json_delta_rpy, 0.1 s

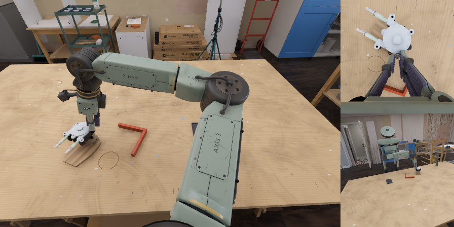R 664 261 111, 2 24 -97, 99 9 5, 11. Base. Camera 239 -3 554, 73 -3 -68, -4 -100 0

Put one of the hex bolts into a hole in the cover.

{"arm": {"position": {"x": 0.0, "y": -0.1, "z": 0.3}, "grip": 0.21}}
